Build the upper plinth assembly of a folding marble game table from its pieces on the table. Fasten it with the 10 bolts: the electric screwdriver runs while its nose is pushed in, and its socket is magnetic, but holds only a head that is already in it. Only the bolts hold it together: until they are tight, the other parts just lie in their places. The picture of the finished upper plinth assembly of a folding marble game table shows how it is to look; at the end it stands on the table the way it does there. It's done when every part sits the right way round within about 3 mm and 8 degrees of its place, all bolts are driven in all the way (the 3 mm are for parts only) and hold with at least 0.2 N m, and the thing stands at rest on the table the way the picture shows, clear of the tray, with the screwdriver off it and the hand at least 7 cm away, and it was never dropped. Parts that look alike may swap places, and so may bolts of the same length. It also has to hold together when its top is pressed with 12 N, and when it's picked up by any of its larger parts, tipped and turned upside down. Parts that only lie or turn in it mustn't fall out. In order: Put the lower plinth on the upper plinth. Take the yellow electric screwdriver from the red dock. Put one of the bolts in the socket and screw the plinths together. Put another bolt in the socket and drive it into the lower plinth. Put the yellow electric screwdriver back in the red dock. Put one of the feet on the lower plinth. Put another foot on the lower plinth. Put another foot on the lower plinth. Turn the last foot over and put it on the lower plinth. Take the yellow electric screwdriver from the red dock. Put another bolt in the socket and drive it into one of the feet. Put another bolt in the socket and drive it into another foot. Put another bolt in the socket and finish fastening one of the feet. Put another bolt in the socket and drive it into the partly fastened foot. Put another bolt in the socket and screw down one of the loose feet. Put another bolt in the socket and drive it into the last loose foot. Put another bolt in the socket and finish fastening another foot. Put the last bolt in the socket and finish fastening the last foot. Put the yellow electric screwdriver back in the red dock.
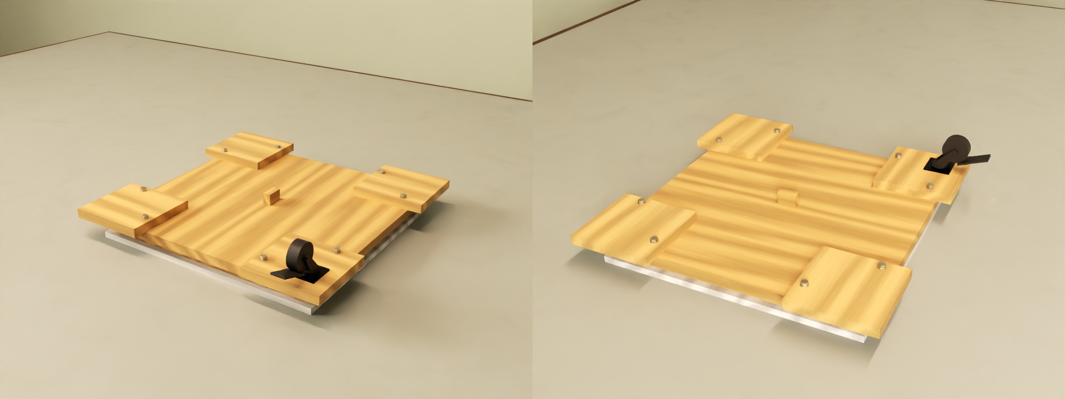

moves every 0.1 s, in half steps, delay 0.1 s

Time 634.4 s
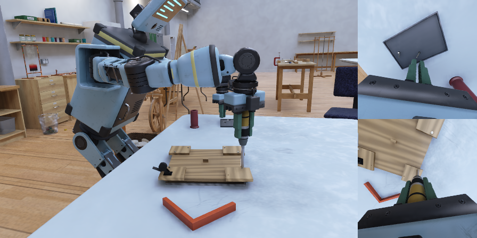C514 R544562437499600503589500545030e472516457 L555588602501600500426501432008e533537675

hold
hold
hold
hold
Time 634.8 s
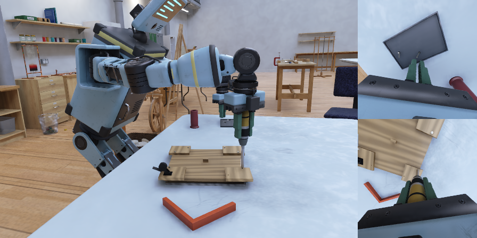C514 R544562437499600503589500545030e472516457 L555588602501600500426501432008e533537675

R500510500
hold
hold
hold
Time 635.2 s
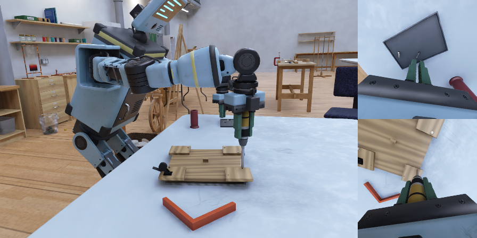C514 R544562437499600503589500545030e472516457 L555588602501600500426501432008e533537675

hold
hold
R500510500
hold
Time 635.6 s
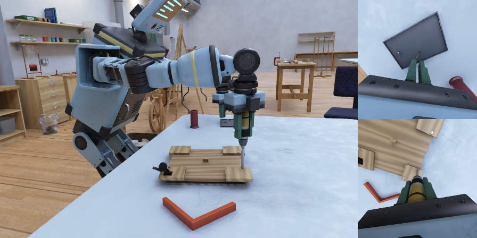C514 R544562437499600503589500545030e472516457 L555588602501600500426501432008e533537675

hold
hold
hold
R500510500
